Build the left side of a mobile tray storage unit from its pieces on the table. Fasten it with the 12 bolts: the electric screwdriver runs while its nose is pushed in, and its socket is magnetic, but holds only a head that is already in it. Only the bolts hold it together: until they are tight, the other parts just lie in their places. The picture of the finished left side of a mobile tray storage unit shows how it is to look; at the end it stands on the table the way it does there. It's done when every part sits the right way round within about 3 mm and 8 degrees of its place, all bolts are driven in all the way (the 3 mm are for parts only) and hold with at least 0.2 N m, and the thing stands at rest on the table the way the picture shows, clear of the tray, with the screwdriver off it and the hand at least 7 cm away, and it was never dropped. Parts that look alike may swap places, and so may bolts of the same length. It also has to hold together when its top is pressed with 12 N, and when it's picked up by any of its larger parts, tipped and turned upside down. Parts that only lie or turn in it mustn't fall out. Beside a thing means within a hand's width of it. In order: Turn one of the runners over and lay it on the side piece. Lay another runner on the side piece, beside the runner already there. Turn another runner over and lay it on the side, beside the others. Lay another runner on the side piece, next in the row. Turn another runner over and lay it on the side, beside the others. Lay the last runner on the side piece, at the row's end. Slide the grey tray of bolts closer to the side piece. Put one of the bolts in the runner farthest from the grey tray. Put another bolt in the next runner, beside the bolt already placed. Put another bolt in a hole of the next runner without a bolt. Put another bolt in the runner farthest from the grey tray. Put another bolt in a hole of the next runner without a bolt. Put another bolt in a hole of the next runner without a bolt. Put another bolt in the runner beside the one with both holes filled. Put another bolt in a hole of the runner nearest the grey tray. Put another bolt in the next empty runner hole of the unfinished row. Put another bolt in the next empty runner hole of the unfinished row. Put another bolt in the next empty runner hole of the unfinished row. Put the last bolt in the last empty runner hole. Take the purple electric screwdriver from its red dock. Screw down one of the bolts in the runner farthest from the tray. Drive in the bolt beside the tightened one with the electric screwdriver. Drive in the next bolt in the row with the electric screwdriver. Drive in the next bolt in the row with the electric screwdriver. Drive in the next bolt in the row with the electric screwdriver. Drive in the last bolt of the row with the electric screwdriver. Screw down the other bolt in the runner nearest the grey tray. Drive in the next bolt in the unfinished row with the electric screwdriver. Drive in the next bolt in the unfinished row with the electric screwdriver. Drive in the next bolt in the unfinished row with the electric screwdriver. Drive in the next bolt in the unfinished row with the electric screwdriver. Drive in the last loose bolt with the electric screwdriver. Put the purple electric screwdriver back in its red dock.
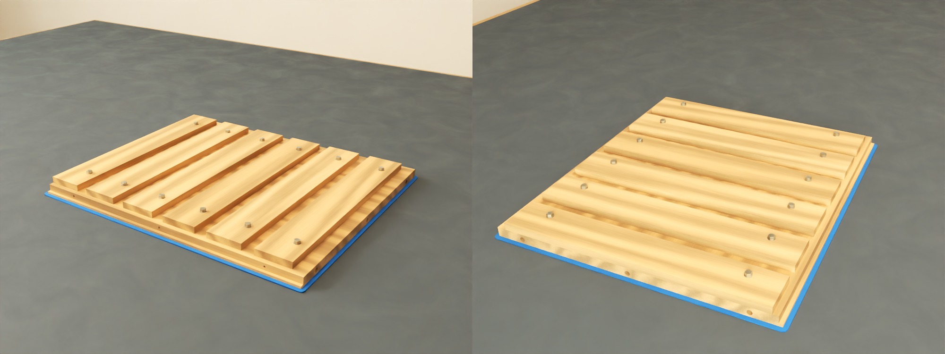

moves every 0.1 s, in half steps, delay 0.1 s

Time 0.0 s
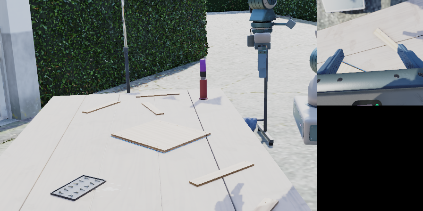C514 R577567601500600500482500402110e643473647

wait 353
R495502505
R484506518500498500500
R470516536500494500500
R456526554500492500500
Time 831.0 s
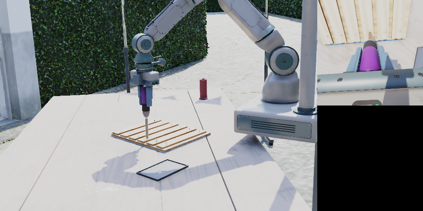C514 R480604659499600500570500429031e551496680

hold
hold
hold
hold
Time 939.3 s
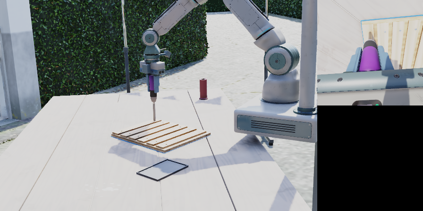C514 R486605719500600500570501429031e559496708

hold
hold
hold
hold
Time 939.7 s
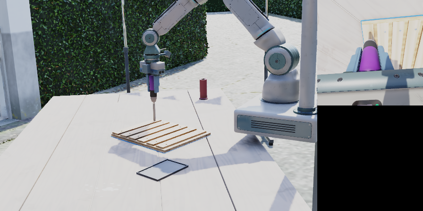C514 R486605719500600500570501429031e559496708

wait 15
R502504500
R502490500
R503472505
R510452516
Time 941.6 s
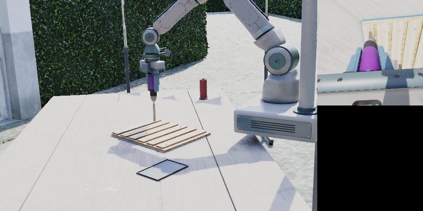C514 R487604719500600500570500429031e559496708

R521438536
R534444564
R546460585
R553474596500498500500
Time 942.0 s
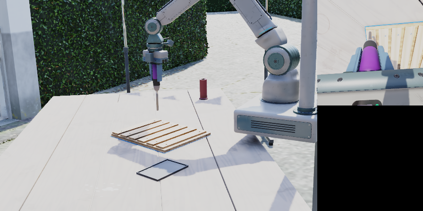C514 R493593730500600500570500429031e568491710

R555478596
R556478593
R558478593
R559480590
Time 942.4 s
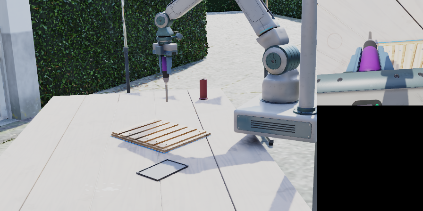C514 R502589747500600500571500429031e573490714

R558482593500498500500
R559484597
R557486599
R555484596
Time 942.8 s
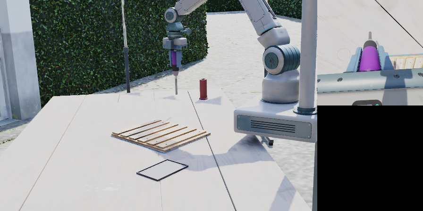C514 R514586766500600500571500430031e580490720

R554482592502498500500
R556482593
R558482595
R558484593
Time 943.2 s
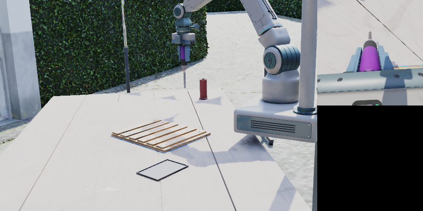C514 R525583785500600501572500431031e584492726

R556484591500498500500
R554480592
R555480596
R555484596
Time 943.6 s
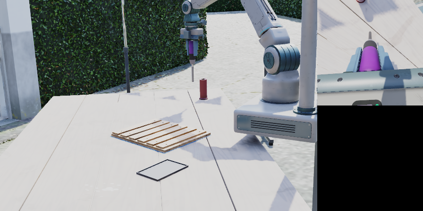C514 R536579804500600500573500431031e588496735

R556488591
R551490582
R544492569
R532494554
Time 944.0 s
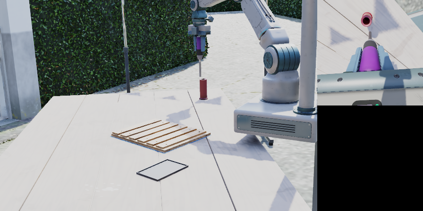C514 R547577822500600500573500431031e590504745

R519498534
R508498515
R503498503
hold
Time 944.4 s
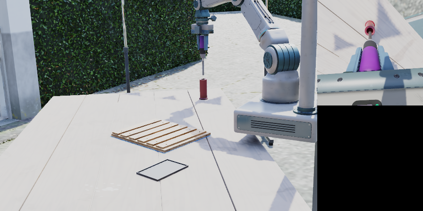C514 R550577828500600500573500431031e591509750

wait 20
R500510498
R498526499
R498546500
R498560500
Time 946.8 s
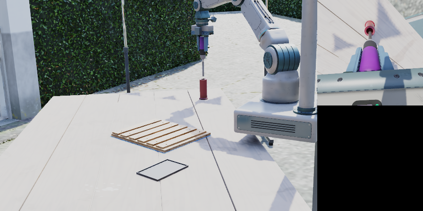C514 R550579828500600501573500431031e591510750

R500566500
R500564498
R500556500
R499550502
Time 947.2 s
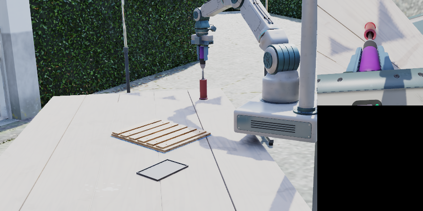C514 R550592828500600500573500431031e590512752

R499546502
R500546498
R501538498
R501528498
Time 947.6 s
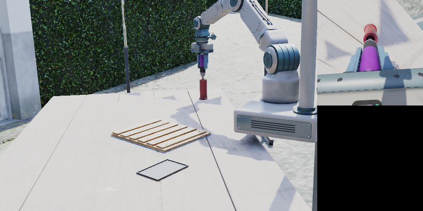C514 R550602828500600500573500431031e590516754

R502520500
R500514500
R500508500
hold
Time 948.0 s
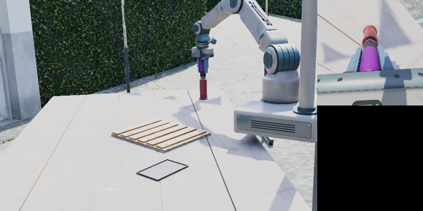C514 R550607828500600501573501431031e589517755

hold
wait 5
R500504498498500500525
hold
hold
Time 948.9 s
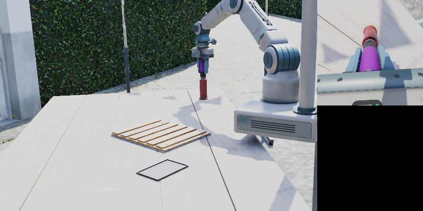C514 R550608828500600500573500431048e589517755

hold
hold
R500488500
R500470502
R500442502
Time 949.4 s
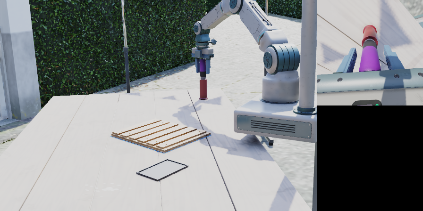C514 R550607828500600500573500431056e589518755

R500422500
R500416500
R500418500
R502434500
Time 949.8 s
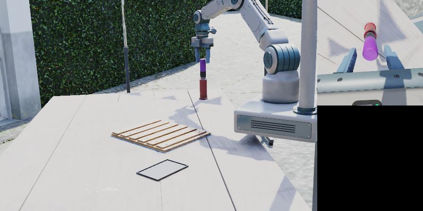C514 R550592828500600500573500431056e590513752

R500450498
R500472498
R500488500
hold
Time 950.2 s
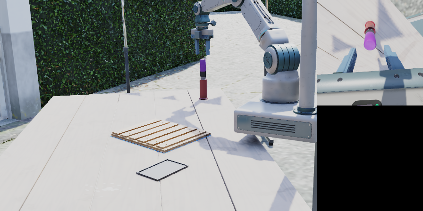C514 R550583828500600500573500431056e591511751

hold
hold
hold
hold
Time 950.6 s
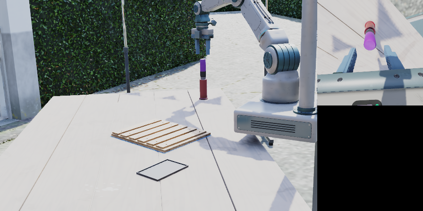C514 R550583828500600500573500431056e591511751

hold
hold
hold
hold
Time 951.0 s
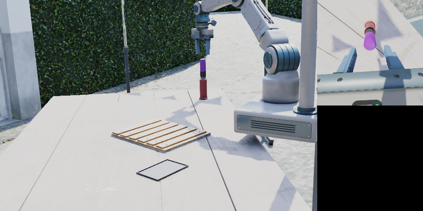C514 R550583828500600500573500431056e591511751

done
